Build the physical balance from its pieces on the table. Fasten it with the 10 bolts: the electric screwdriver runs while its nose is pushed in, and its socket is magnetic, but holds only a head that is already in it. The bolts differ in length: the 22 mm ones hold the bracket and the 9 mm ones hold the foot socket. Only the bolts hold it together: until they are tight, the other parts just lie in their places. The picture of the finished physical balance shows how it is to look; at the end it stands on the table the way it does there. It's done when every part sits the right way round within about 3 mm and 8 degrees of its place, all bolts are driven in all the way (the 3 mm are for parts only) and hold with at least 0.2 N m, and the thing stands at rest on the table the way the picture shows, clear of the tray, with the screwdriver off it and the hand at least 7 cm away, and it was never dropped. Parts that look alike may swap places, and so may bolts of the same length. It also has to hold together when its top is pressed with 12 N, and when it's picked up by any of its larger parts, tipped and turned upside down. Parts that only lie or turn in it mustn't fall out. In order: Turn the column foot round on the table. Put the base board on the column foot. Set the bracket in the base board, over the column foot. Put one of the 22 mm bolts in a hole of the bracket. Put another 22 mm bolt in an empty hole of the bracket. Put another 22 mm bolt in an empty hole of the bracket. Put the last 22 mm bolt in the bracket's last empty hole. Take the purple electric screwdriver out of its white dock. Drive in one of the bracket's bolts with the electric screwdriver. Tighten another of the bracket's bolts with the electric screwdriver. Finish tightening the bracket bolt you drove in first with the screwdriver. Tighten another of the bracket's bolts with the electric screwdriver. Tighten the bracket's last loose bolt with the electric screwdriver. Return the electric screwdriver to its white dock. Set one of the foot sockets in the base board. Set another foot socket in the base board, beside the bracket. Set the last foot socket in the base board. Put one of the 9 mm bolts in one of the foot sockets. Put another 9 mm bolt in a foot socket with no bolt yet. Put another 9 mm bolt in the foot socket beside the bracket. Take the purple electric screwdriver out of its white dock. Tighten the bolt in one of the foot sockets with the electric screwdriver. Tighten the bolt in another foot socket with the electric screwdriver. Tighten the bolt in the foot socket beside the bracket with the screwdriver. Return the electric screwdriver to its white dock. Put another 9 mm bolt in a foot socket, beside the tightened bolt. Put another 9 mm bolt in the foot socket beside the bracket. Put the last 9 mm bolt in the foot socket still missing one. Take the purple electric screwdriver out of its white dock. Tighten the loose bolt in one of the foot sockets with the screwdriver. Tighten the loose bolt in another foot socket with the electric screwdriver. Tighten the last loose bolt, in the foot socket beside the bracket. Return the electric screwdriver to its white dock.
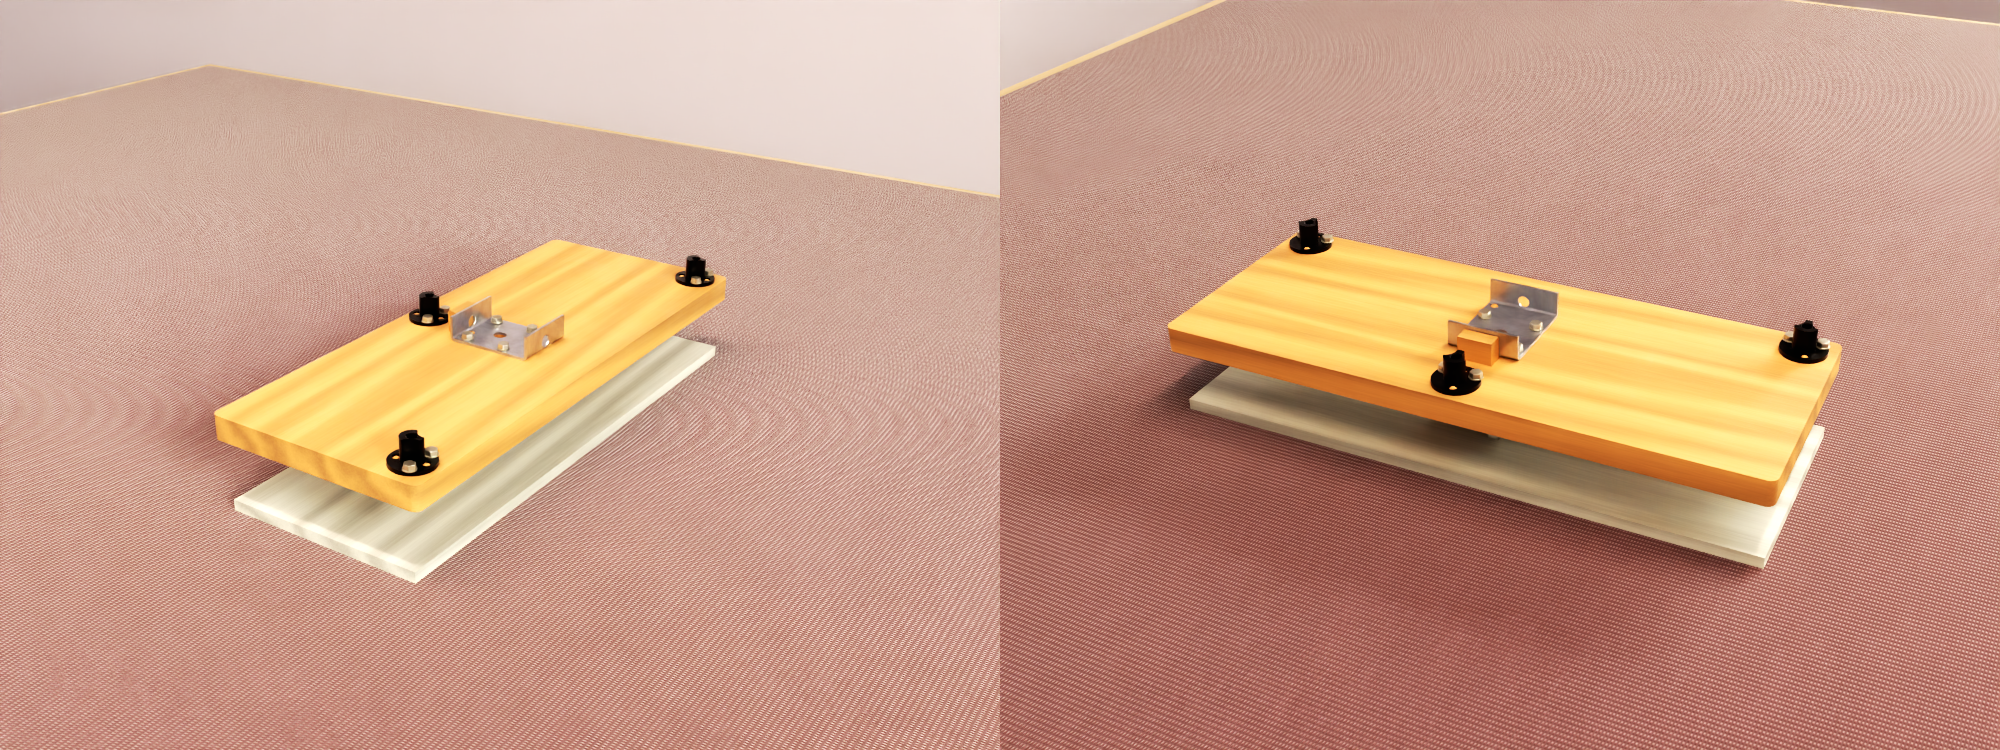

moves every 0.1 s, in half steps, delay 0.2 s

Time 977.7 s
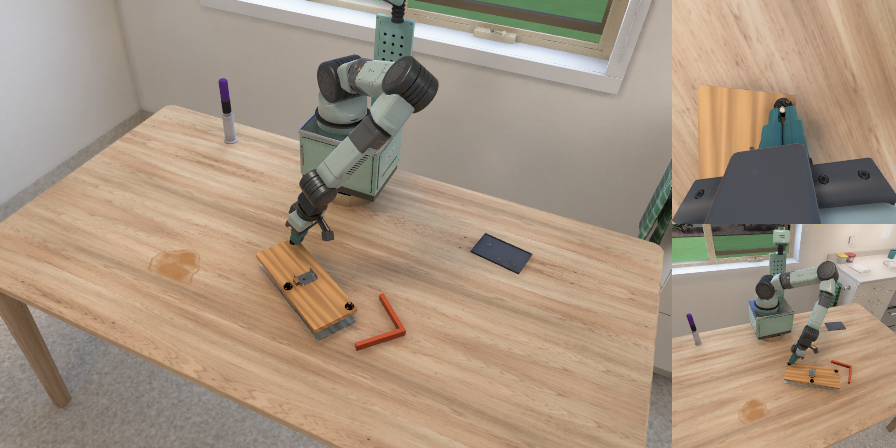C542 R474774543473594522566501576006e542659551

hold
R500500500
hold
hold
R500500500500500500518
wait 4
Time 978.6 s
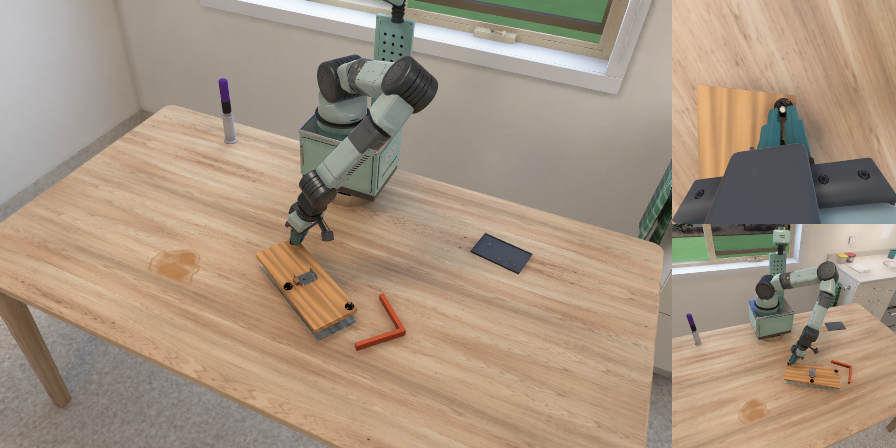C542 R474774543473594522566501575016e542659550

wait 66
R501490499
R501474499e515488513
R513460495497486497500
R531454487495466493500
R549456479494450489500
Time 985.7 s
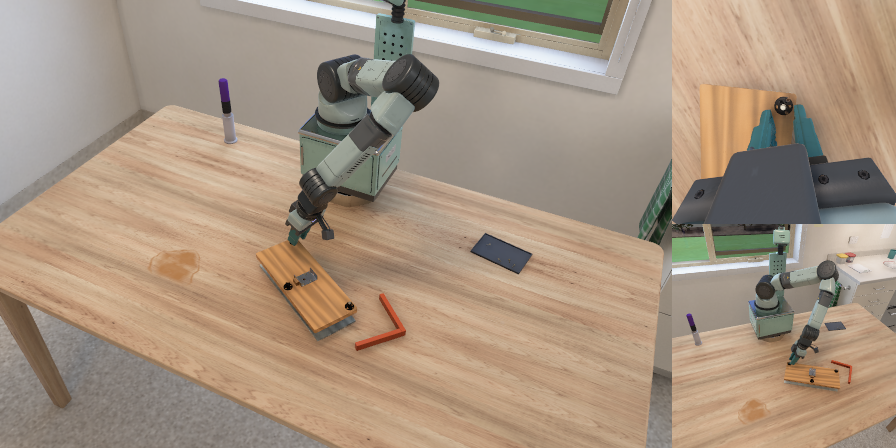C542 R474772543473594522566501575024e543658552

R561464477492438485500
R567474477493432480500
R566480479496432480500
R566484479498434482500
R570484480501432482500
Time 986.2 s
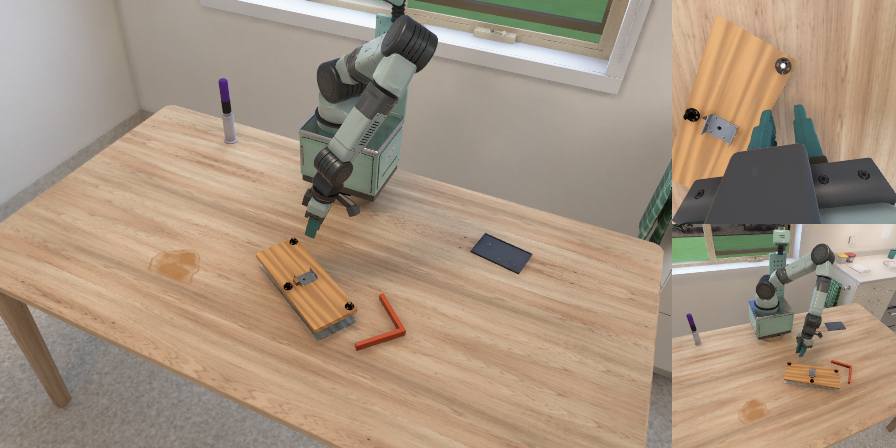C542 R487762539478597505525501597024e540639563

R574486481502430480500
R573490485505432480500
R573492485509432481500
R574494487511430483500
R575496490512432484500
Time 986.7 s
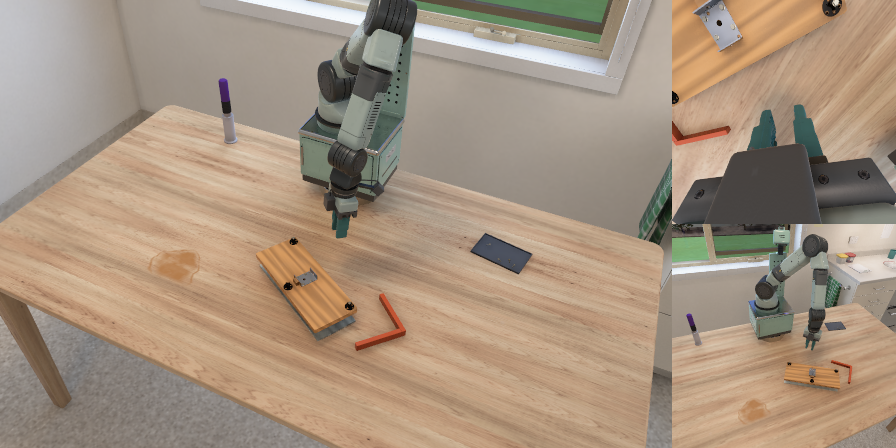C542 R505758534495600497465501594024e529628569

R576496494513432485500e510510492
R578498495515432487500
R579498496518432489500
R579500499518432492500
R581504503518434495500
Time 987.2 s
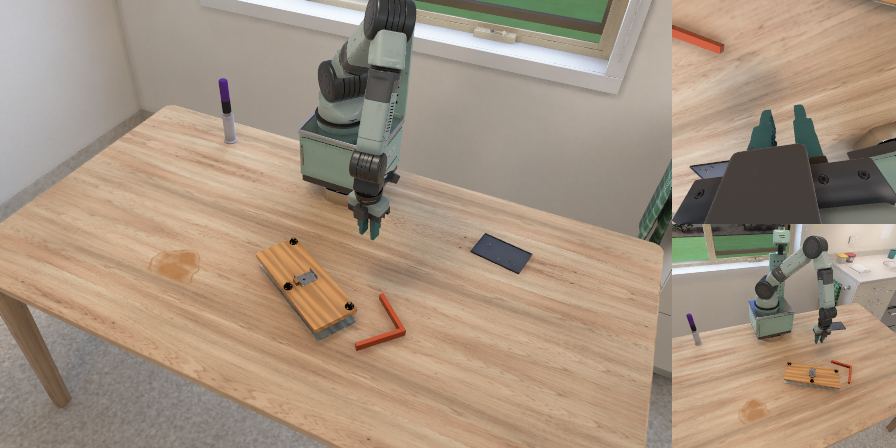C542 R525757531507599510416500555024e530629568

R581506506520432496500
R582506508520432499500
R583508510518434501500e559542494
R586508513519434503500
R587510517519432506500
